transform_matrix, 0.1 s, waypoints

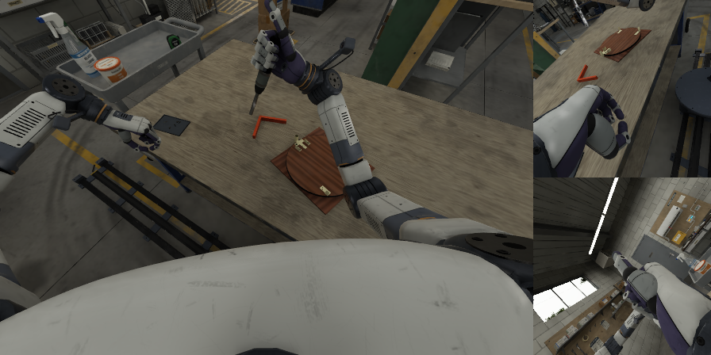R 524 -39 429, -53 76 37, 84 42 34, 0, tips 68 94 80, 22 36 66, 6 32 59, -11 29 56, -27 36 68. L 527 319 145, -22 -4 -97, -13 99 -2, 0, tips 17 -37 107, 18 -57 108, 6 -43 74, -10 -40 66, -21 -39 59. Base. Camera 112 -12 609, 49 -6 -87, -13 -99 0
right matrix: -0.102 0.842 -0.530 0.524 -0.490 0.422 0.763 -0.039 0.866 0.338 0.369 0.429; gripper: 0.000; thumb: 0.068 0.094 0.080; index: 0.022 0.036 0.066; middle: 0.006 0.032 0.059; ring: -0.011 0.029 0.056; little: -0.027 0.036 0.068
left matrix: -0.968 -0.126 -0.219 0.527 -0.119 0.992 -0.044 0.319 0.223 -0.016 -0.975 0.145; gripper: 0.000; thumb: 0.017 -0.037 0.107; index: 0.018 -0.057 0.108; middle: 0.006 -0.043 0.074; ring: -0.010 -0.040 0.066; little: -0.021 -0.039 0.059
base: 0.000 0.000 0.000

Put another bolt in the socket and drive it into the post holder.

right matrix: -0.102 0.841 -0.531 0.527 -0.486 0.424 0.764 -0.036 0.868 0.336 0.365 0.428; thumb: 0.064 0.096 0.080; index: 0.022 0.037 0.063; middle: 0.006 0.036 0.057; ring: -0.012 0.031 0.053; little: -0.027 0.037 0.065
left matrix: -0.967 -0.126 -0.222 0.530 -0.119 0.992 -0.046 0.322 0.226 -0.018 -0.974 0.142; thumb: 0.017 -0.038 0.107; ring: -0.010 -0.041 0.065
base: 0.036 0.046 -0.068
